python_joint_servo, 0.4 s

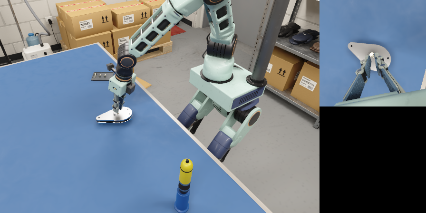R joints -33 35 -48 119 23 30 37, 477 -118 72, 11 -26 -96, -90 -44 2, 14. Torso joints 280. Camera 769 656 752, -42 -64 -64, -84 54 1
arm.servo_j([-0.584, 0.609, -0.842, 2.069, 0.398, 0.522, 0.647])
arm.gripper.move(0.014)
torso.move(0.280)

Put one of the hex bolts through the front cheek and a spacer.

arm.servo_j([-0.573, 0.614, -0.832, 2.071, 0.405, 0.511, 0.641])
arm.gripper.move(0.008)
